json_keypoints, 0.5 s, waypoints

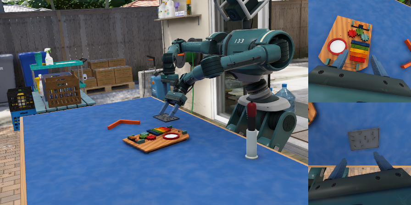R 329 -296 142, 0 0 -100, 23 -97 0, 81. L 466 -73 101, 69 16 -71, 22 -97 0, 67. Base. Camera 1082 1291 520, -37 -90 -23, -92 39 -7
{"right": {"points": [329.0, -296.5, 261.7, 317.5, -246.9, 141.8, 340.6, -345.4, 141.6]}, "left": {"points": [383.3, -91.5, 186.3, 475.4, -115.0, 101.2, 456.1, -30.3, 101.2]}, "base": [0.0, 0.0, 0.000]}

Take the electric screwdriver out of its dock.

{"left": {"points": [383.0, -90.9, 187.4, 474.9, -115.1, 102.2, 456.2, -30.2, 102.3]}, "base": [0.0, -11.2, 0.000]}
